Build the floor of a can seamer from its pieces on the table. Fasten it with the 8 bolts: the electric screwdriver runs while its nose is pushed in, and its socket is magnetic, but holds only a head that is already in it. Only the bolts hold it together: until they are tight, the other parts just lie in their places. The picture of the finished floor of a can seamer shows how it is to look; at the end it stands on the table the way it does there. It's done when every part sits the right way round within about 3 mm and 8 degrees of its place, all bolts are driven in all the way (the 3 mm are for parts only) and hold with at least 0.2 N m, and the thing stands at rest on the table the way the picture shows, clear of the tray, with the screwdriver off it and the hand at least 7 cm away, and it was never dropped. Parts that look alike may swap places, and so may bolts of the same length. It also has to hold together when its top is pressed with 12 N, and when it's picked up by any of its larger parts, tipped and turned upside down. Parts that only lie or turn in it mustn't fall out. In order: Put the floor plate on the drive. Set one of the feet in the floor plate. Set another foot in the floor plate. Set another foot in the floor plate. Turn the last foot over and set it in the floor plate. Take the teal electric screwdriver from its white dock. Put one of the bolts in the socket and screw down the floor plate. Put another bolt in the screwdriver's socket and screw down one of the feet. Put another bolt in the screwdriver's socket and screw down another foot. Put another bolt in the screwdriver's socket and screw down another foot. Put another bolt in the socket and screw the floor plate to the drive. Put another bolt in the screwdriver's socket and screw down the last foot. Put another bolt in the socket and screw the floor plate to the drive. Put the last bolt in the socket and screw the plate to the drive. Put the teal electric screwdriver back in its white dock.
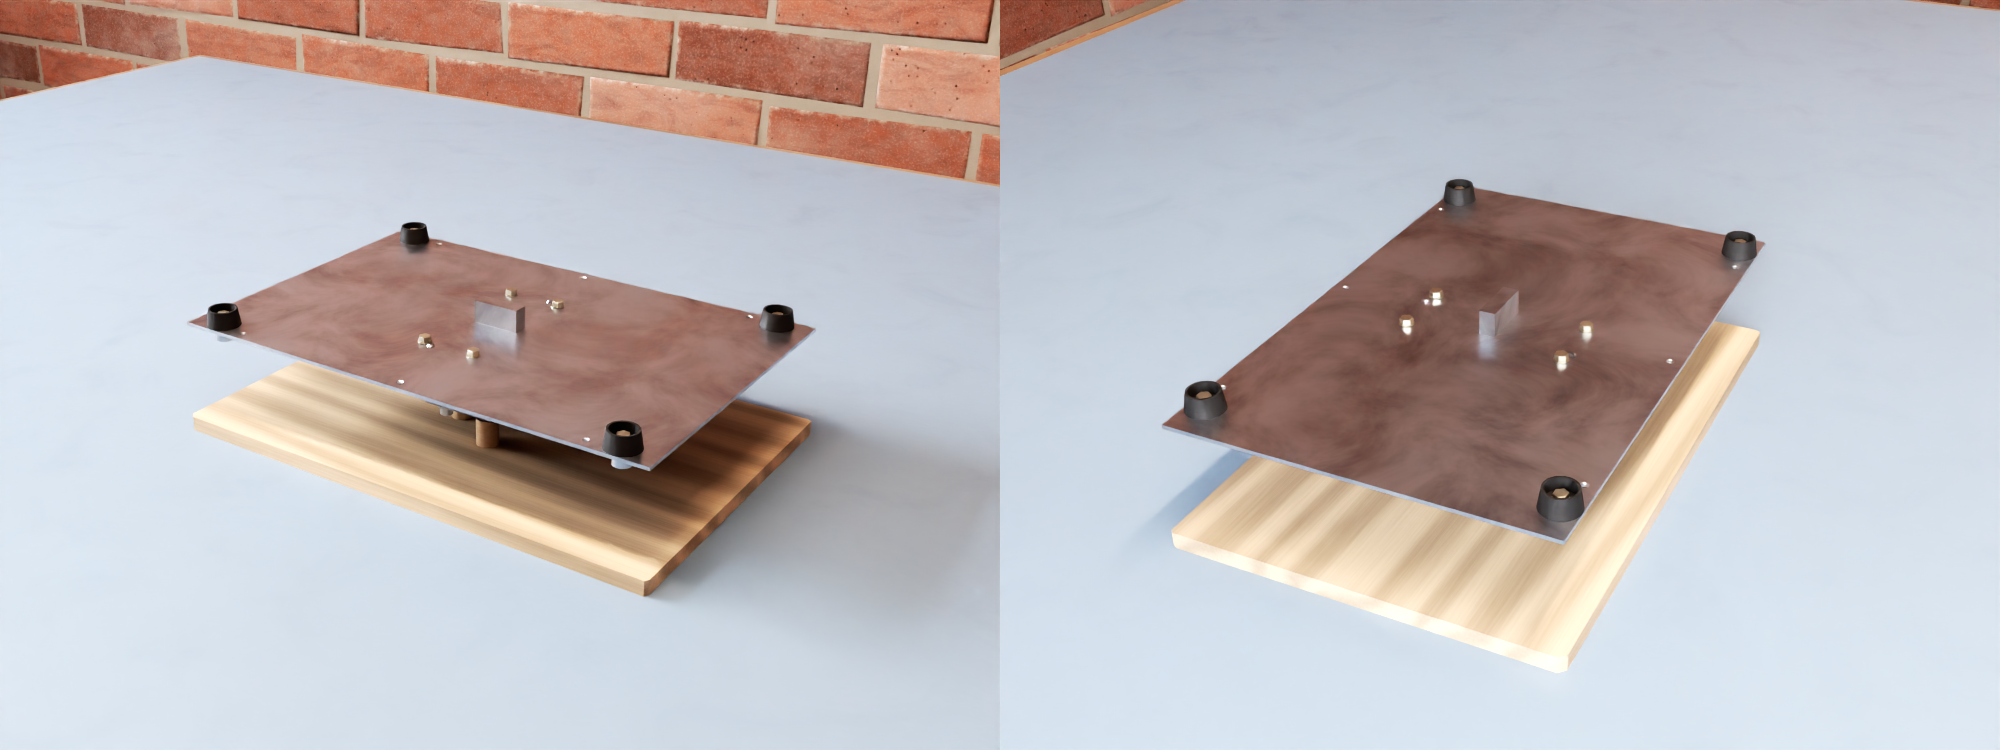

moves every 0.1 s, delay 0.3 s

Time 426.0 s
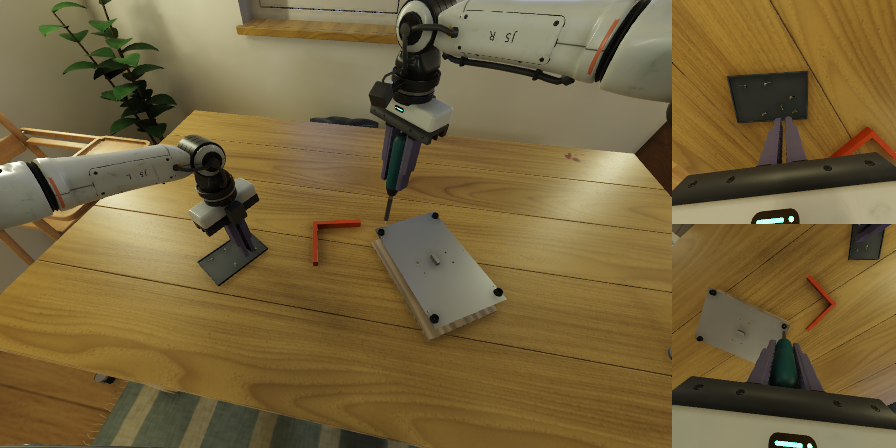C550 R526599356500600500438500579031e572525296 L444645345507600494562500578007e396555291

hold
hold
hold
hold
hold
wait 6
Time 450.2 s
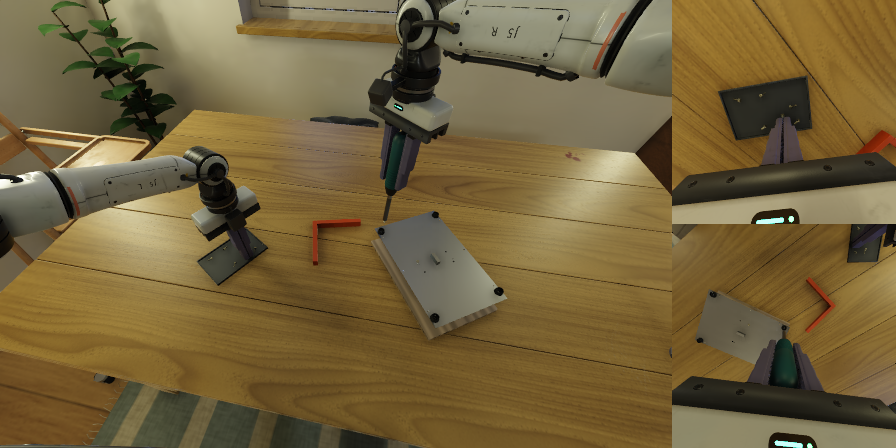C550 R526597355499600500438499579031e572523296 L441652347505600495570500571001e398558292

hold
hold
hold
hold
hold
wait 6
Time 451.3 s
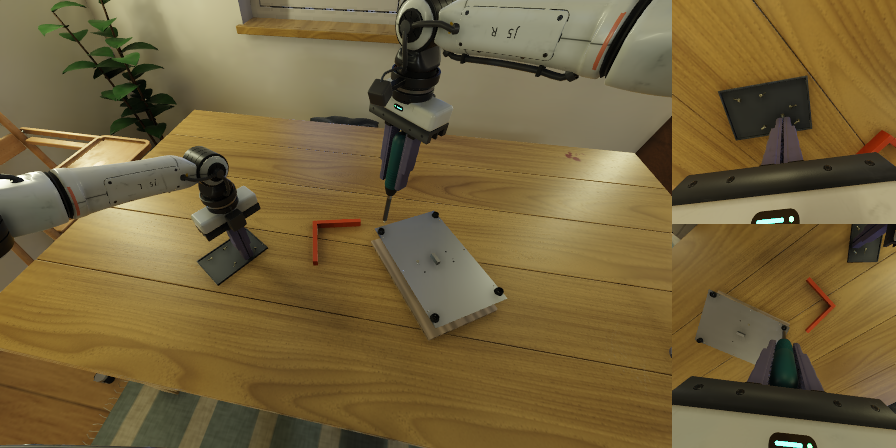C550 R526598355499600500438499579031e572523296 L441652347505600495570500571001e398558292

hold
hold
hold
hold
hold
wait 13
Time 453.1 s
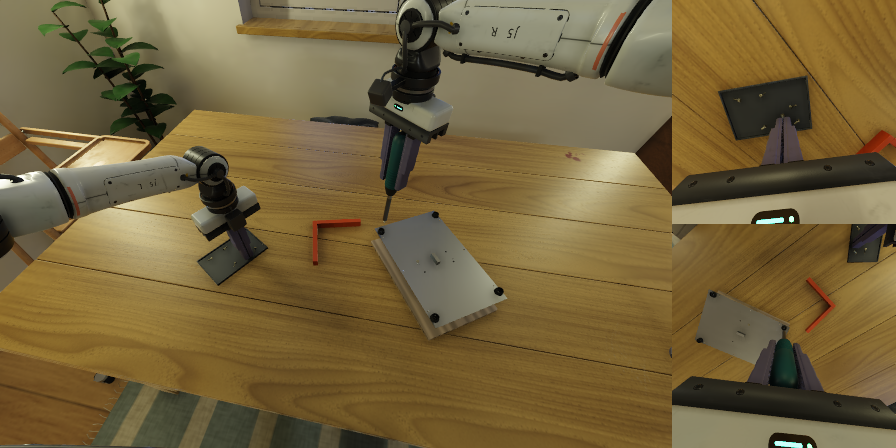C550 R526598355499600500438499579031e572523296 L441652347505600495570500571001e398558292

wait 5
R499505500
R498512498
R498513497
R498510498
R498507499
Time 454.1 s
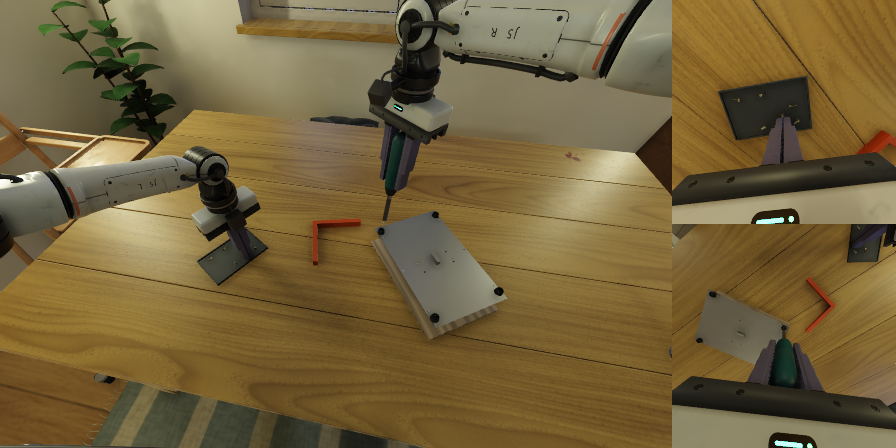C550 R525598356499600500438499579031e572524296 L441652347505600496570500571001e398558292

R499504500
R500502501
R500502501
R500503500
R499503500
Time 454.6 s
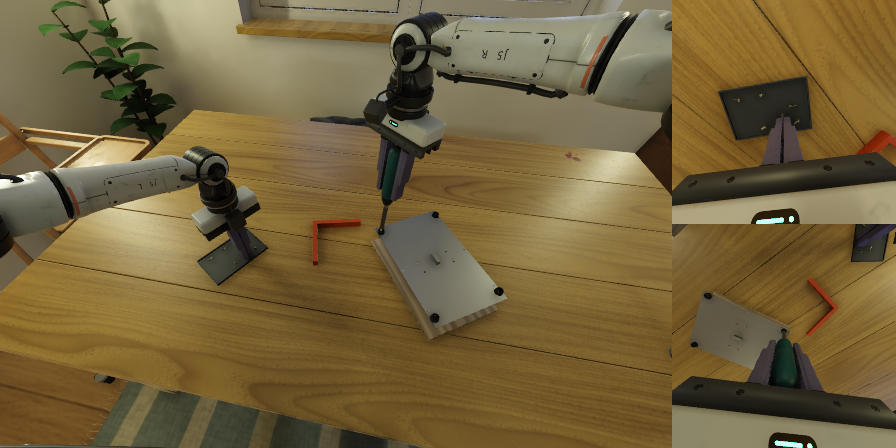C550 R524604355499600500438499579031e572526297 L441652347505600495570500571001e398558292

hold
R499500500
R499500500
R499501500
R499501500
